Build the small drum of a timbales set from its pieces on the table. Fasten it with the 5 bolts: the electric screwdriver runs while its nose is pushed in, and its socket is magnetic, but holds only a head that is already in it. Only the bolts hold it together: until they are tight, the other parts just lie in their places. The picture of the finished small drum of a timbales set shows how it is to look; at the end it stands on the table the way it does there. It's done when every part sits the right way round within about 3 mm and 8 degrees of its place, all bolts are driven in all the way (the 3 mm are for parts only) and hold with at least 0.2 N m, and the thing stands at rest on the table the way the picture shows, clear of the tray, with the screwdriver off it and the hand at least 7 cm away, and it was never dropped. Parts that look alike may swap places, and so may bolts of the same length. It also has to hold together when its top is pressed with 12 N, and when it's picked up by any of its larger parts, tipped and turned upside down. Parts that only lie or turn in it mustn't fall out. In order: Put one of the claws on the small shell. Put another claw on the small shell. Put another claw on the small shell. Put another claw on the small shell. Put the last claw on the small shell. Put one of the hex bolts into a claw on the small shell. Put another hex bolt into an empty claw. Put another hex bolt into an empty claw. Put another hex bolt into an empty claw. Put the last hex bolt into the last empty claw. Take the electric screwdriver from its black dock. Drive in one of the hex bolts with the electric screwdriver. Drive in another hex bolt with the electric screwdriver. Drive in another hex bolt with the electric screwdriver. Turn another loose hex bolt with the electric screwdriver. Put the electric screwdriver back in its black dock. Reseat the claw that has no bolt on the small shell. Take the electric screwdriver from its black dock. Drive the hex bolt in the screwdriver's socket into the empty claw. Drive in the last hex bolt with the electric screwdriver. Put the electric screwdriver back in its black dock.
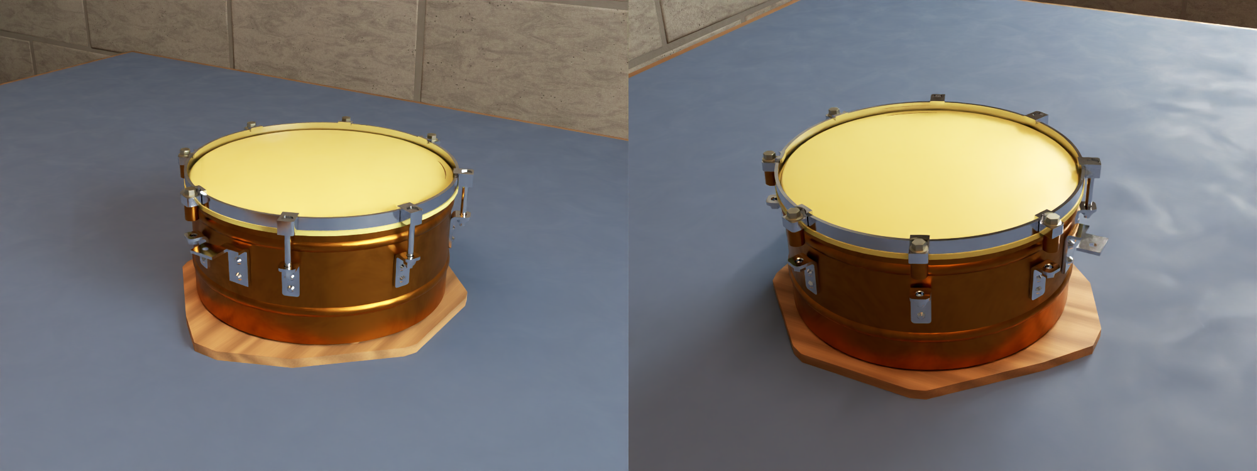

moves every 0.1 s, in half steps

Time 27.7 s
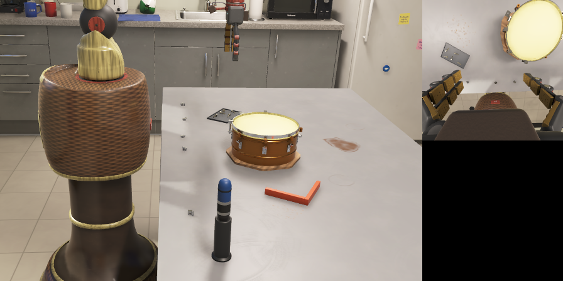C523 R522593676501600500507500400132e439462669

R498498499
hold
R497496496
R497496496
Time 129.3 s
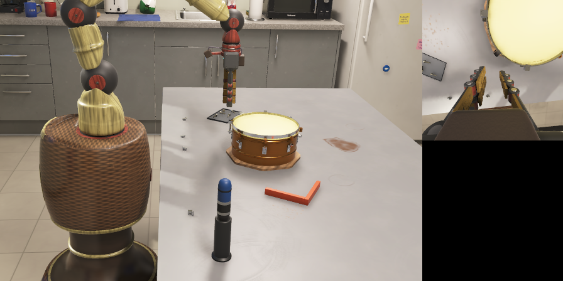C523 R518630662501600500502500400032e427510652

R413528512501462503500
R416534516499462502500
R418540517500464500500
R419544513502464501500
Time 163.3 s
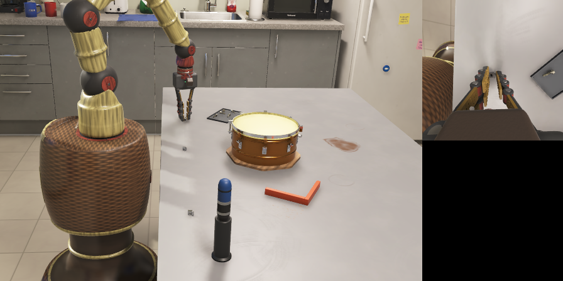C523 R480665716501600501595499531016e429518670

hold
hold
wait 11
R501484494
R505466487
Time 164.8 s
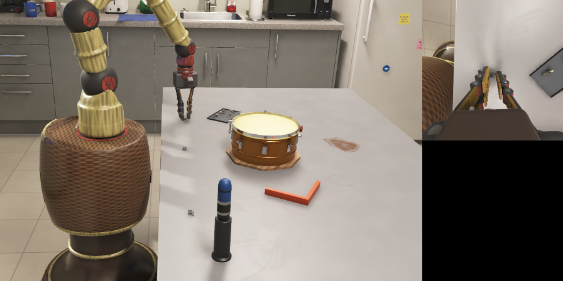C523 R480663716501600501595499531015e428517669

R513450466500496500500
R524442443500492500500
R536440429500492500500
R540442421498492499500
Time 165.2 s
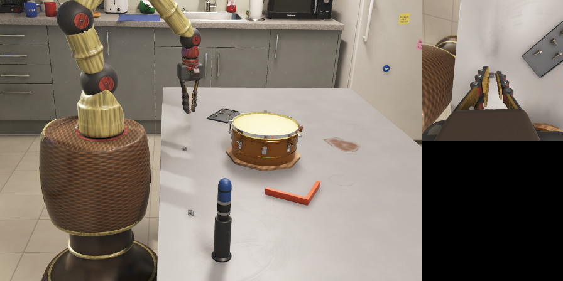C523 R486652704501600502594498535015e422513660

R543448414497490501500
R544450408497490501500
R547452403496490498500
R547454398496490498500
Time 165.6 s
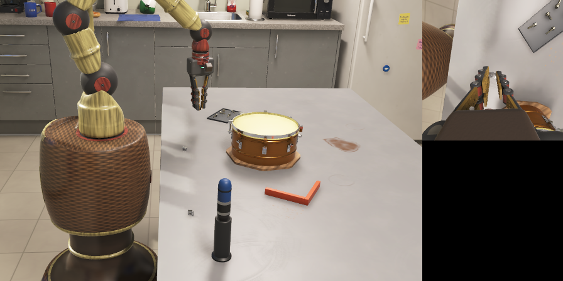C523 R496641684501600502591498542015e417511654

R547454398496490498500
R549458399496490500500
R549462402496490500500
R546466400498490499500
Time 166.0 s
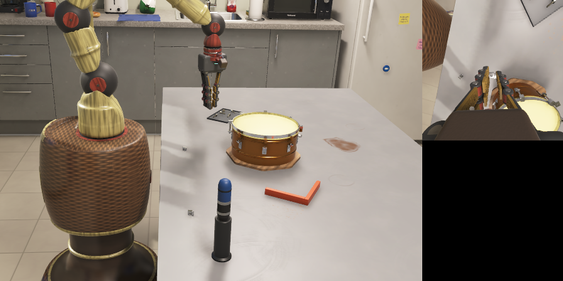C523 R507633663501600502587499549015e418509652

R543468401498490499500
R543472405496490498500
R545478406496490500500
R547482403496490498500
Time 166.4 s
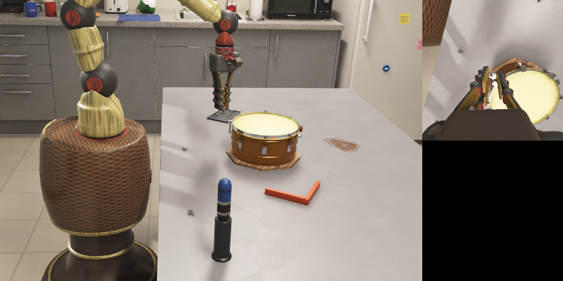C523 R517628643501600502583498555015e423509650

R546486400498490499500
R544490399498490499500
R540498406498492499500
R534506419496492498500
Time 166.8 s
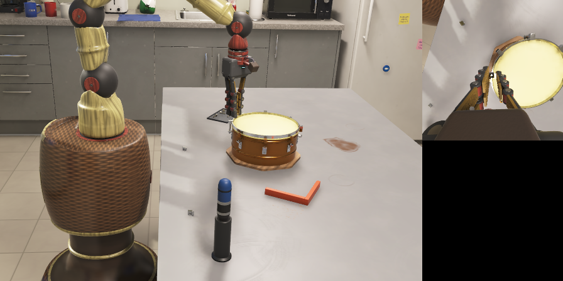C523 R527627623501600502580498561015e433511645

R527512437496494498500
R517516457
R507512477
hold
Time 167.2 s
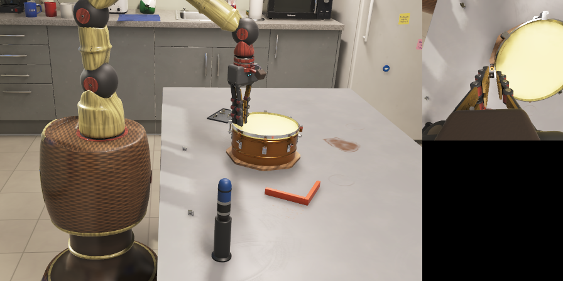C523 R530630615501600501578498562015e439513641

hold
hold
hold
hold
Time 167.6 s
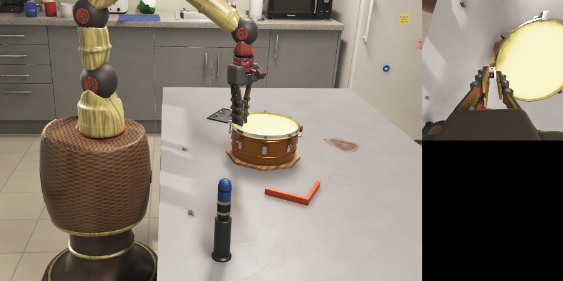C523 R530630615502600501578498562015e439513641

hold
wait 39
R498498499
R495504502
R493510505
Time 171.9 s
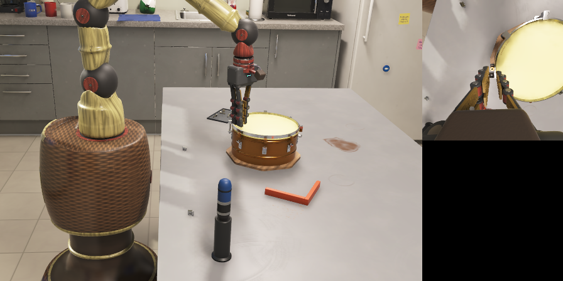C523 R530631615502600501578498562015e440513641

R493514505
R495516502
R497516501
R497514501
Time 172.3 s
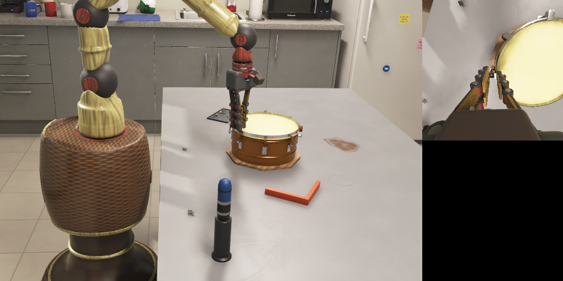C523 R529635615501600501578498562015e441514641

R497508501
R498504499
R498502499
hold
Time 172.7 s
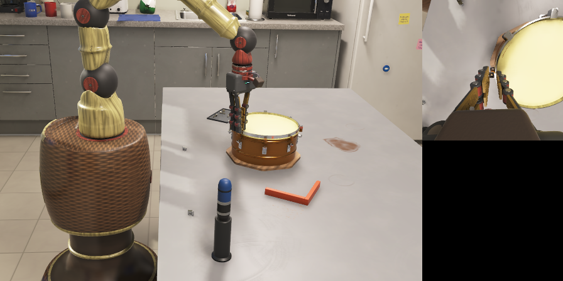C523 R529636615502600501578498562015e441514641

R499500502
R499502502
hold
hold
hold
